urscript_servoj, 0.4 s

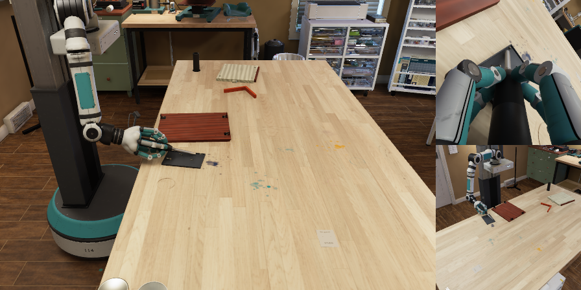R joints 72 78 87 93 69 -65, 452 -433 814, 93 16 -33, 11 -98 -14, 26, tips 0 -19 146, 18 -6 145, 12 17 146, -13 19 146, -20 -6 146. Torso joints 775. Base. Camera 683 -1569 1505, -2 86 -52, 100 2 0
servoj([1.2489, 1.3585, 1.5158, 1.6302, 1.2049, -1.1389])
rq_move(213)
set_thumb([0.000, -0.019, 0.146])
set_index([0.018, -0.006, 0.145])
set_middle([0.012, 0.017, 0.146])
set_ring([-0.013, 0.019, 0.146])
set_little([-0.020, -0.006, 0.146])
set_torso([0.775])
set_base([0.000, 0.000, 0.0000])

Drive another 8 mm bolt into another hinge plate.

servoj([1.2237, 1.3621, 1.5161, 1.6573, 1.1975, -1.1437])
rq_move(237)
set_thumb([-0.002, 0.006, 0.129])
set_index([-0.014, 0.005, 0.120])
set_middle([-0.013, -0.013, 0.116])
set_ring([0.012, -0.010, 0.117])
set_little([0.016, 0.006, 0.119])
